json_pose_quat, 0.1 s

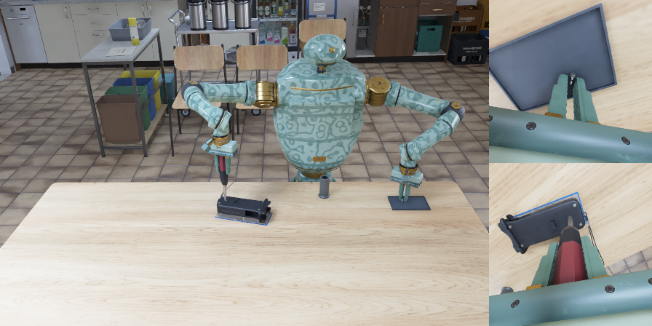R 453 -403 202, -2 1 -100, -38 -92 0, 30. L 387 316 16, 0 -1 -100, -58 -82 1, 10. Base. Camera 1987 -254 1078, -87 -4 -48, -2 100 -4
{"right": {"position": [0.453, -0.403, 0.202], "rotation": [0.001, -0.981, 0.195, 0.009], "gripper": 0.030}, "left": {"position": [0.387, 0.316, 0.016], "rotation": [0.004, 0.953, -0.303, -0.001], "gripper": 0.010}, "base": [0.000, 0.000, 0.000]}

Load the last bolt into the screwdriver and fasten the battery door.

{"right": {"position": [0.453, -0.403, 0.203], "gripper": 0.000}}
